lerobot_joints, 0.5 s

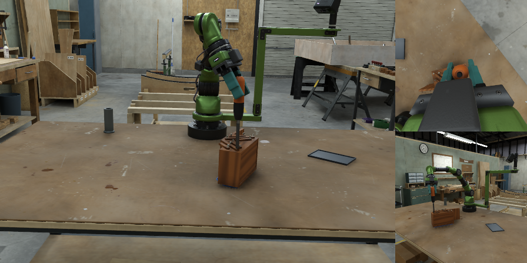R joints 0 37 -5 55 7 91 -98, 573 81 287, 26 48 -84, 89 -46 1, 34. Camera 1688 -30 473, -97 -1 -26, -1 100 3
{"j1.pos": -0.1, "j2.pos": 36.6, "j3.pos": -5.2, "j4.pos": 54.6, "j5.pos": 6.8, "j6.pos": 90.7, "j7.pos": -97.7, "grip.pos": 37}

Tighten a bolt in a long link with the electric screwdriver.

{"j1.pos": -0.2, "j2.pos": 36.8, "j3.pos": -5.2, "j4.pos": 55.5, "j5.pos": 7.0, "j6.pos": 89.7, "j7.pos": -97.7, "grip.pos": 0}
